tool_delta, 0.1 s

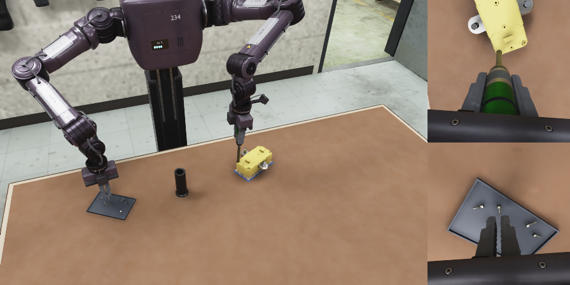R -391 936 818, 3 100 -6, 91 -1 41, 5. L 84 800 961, -2 100 0, 31 1 -95, 29. Base. Camera 1736, -1 65 76, 100 1 0

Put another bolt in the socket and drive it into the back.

R499500501500500500502 L501500510499499500471 B500500500
